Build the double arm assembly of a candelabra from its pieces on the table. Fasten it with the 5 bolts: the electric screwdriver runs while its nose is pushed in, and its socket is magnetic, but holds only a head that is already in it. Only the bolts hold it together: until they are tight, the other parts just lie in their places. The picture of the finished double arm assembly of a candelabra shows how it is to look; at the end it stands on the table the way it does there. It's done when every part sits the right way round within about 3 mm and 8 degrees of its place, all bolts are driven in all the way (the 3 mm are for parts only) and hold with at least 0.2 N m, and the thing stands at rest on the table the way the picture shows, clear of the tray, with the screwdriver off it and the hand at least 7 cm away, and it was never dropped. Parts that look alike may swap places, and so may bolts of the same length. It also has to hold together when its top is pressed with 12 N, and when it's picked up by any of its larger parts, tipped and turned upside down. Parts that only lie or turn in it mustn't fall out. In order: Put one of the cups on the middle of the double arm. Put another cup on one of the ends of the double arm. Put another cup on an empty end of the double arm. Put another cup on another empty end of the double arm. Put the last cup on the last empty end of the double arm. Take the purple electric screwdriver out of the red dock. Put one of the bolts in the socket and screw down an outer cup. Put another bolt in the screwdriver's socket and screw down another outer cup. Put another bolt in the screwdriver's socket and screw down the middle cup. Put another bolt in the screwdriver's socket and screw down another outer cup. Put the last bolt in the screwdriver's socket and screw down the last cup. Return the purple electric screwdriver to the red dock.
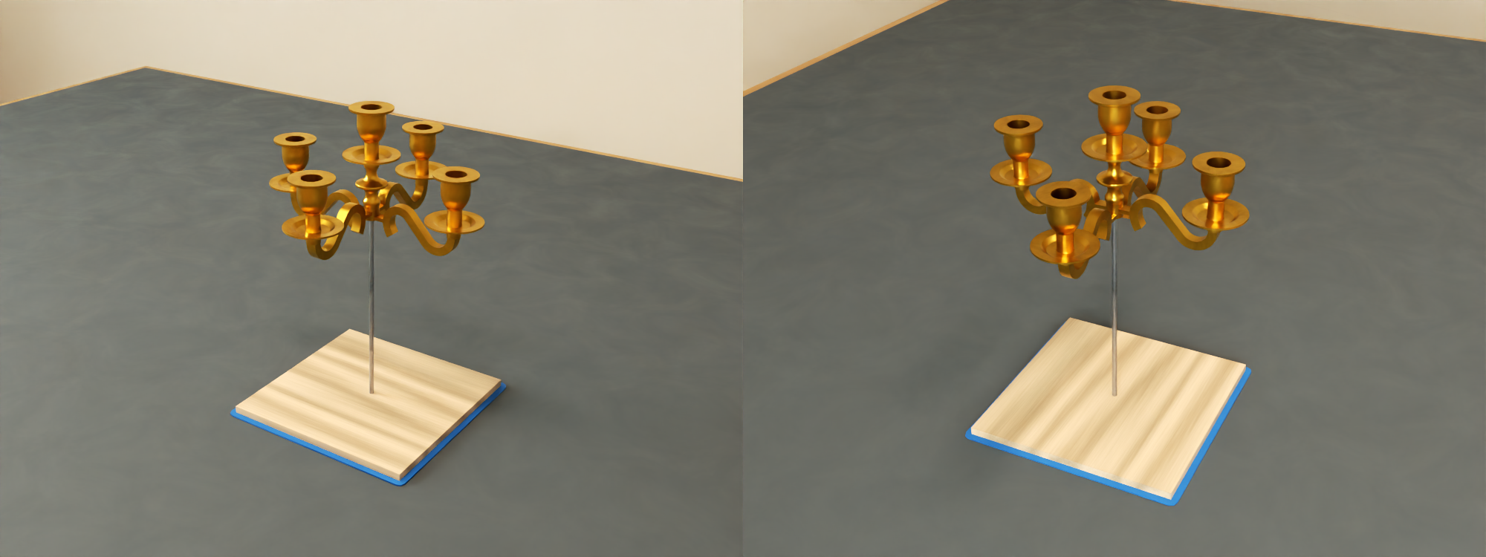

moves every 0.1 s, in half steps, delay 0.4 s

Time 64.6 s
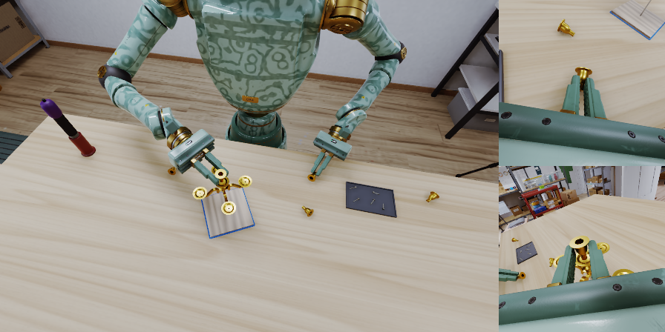C556 R487626328574516435433501425021e398620416 L557668357448554433421501562008e627620450

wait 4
L502502501e505496493
L502504501
Le506496491
L500502500
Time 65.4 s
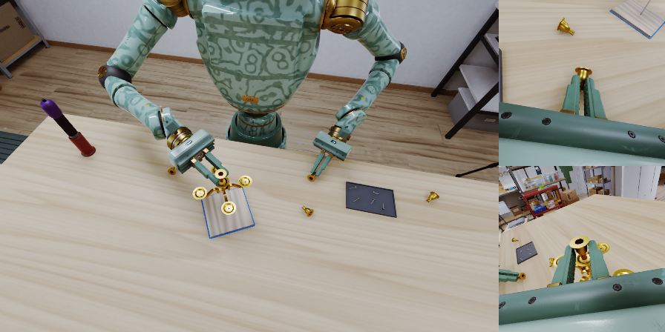C556 R487626328574516435433501425021e398620416 L557669357448554433421501562008e627620450

L500502500e506496491
L502504501
Le506496491
L499502502
